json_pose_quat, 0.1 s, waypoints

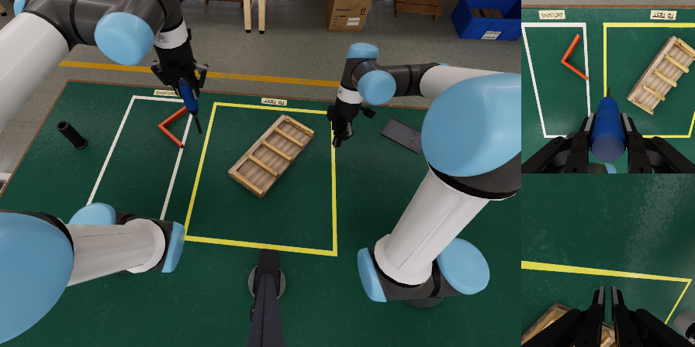R 462 -191 78, -36 2 -93, -90 -26 34, 8. L 409 251 311, 0 0 -100, 0 -100 0, 35. Camera -96 7 845, 47 5 -88, 11 -99 0
{"right": {"position": [0.462, -0.191, 0.078], "rotation": [0.101, 0.781, -0.598, -0.151], "gripper": 0.008}, "left": {"position": [0.409, 0.251, 0.311], "rotation": [0.001, 1.000, 0.001, 0.002], "gripper": 0.035}}

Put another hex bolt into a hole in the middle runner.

{"right": {"position": [0.469, -0.232, 0.078], "rotation": [0.145, 0.713, -0.673, -0.130], "gripper": 0.009}, "left": {"position": [0.409, 0.250, 0.312], "rotation": [-0.002, 1.000, 0.001, 0.000], "gripper": 0.020}}
